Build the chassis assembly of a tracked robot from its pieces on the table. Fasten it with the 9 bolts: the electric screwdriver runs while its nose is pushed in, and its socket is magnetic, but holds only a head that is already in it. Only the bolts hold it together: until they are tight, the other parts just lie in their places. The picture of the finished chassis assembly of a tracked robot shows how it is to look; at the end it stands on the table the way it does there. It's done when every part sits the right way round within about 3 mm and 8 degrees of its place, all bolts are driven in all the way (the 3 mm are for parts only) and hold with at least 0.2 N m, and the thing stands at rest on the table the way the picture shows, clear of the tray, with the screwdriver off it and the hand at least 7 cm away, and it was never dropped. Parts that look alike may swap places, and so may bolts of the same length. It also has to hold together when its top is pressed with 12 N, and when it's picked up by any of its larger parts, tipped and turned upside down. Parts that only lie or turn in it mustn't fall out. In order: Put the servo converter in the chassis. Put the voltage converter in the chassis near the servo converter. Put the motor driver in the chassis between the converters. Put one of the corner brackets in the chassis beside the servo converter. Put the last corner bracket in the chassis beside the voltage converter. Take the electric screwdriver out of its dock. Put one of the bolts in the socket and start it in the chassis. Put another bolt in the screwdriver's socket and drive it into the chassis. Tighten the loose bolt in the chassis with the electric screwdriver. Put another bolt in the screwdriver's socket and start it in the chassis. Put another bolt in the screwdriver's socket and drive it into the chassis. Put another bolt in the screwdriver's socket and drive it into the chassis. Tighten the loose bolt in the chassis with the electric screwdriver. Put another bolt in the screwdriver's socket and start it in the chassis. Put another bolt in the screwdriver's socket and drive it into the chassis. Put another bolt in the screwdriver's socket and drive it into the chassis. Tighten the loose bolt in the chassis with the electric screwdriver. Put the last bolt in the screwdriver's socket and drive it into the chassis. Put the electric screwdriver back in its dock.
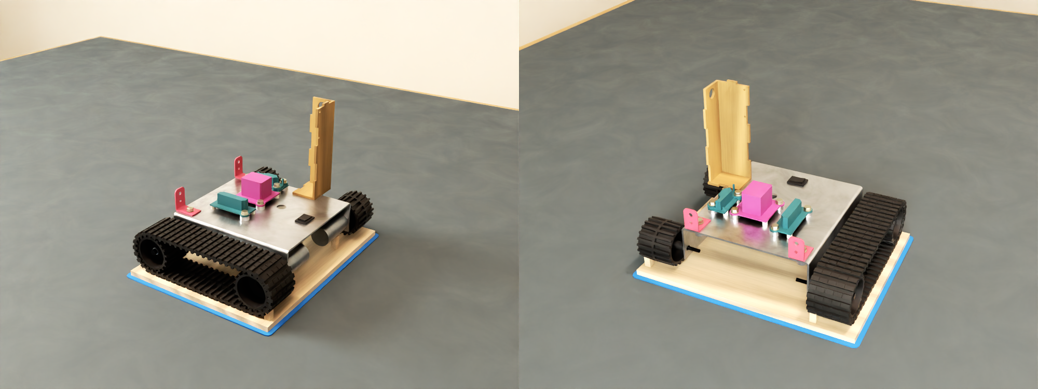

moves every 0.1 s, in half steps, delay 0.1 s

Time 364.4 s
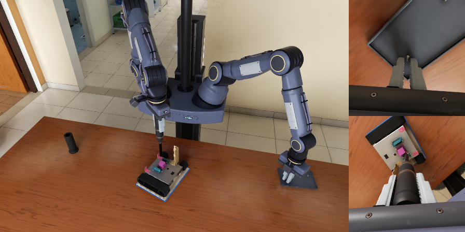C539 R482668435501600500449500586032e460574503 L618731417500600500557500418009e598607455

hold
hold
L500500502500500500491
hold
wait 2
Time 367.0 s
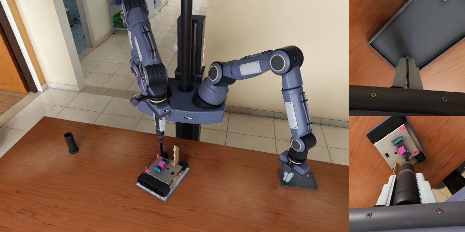C539 R483665435503600499449502586032e460573504 L617729417500600501557501418002e597605456

R522454505495496489500 L478478503504482507500
R522450507495496489500 L464478505507468511500
R524450506493496489500 L446476507510452516500
R526450506493496487500 L430472509515440519500
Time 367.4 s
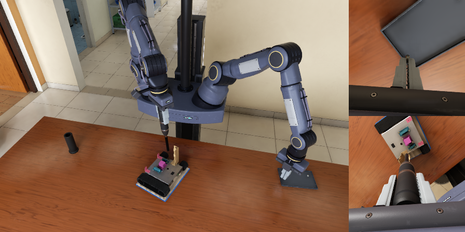C539 R488656436510599496447509584032e457572509 L611724418492600504573508432002e595602456

R530458505493496487500 L422474511519434520500
R532468502495496487500 L418482510523434519500
R537480501495496487500 L416490511528432520500
R542490502493496487500 L414494511532432519500
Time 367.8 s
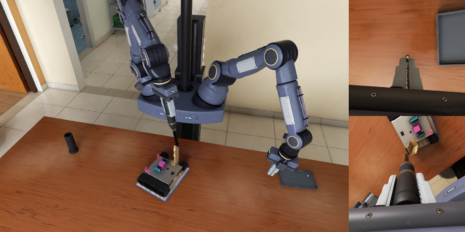C539 R495650436519598492446518582032e455571511 L594721420475596512593527476002e590601454

R546498503493496489500 L412496512533434516500
R546500503493496489500 L412498512534436514500
R548506502493496487500 L410500512538436513500
R544514501493496487500 L412498512542438512500
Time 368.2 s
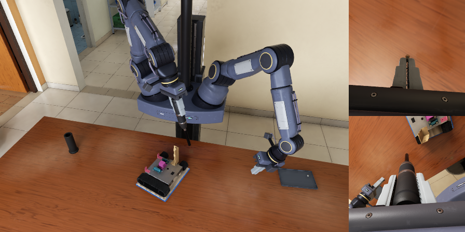C539 R505650436527595488445526579032e456571511 L576721422458589520589536529002e586603450

R538526503493496487500 L414498511546440511500
R534534504493496487500 L412500510548440511500
R530544505493498487500 L412502512549444508500
R526550504493496489500 L419500512549450506500
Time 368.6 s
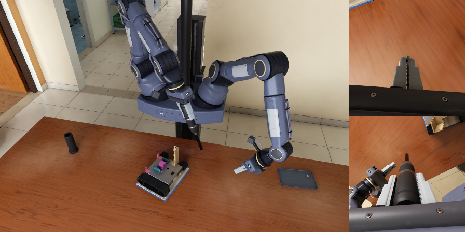C539 R512658436536592484446535577032e457572508 L558721423443577527565523572002e580608445

R524554506493496489500 L428500510545456505500
R524550506493496487500 L444500508536466503500
R520542505493498489500 L461496508523478502500
R517536504494498491500 L473492507515488500500
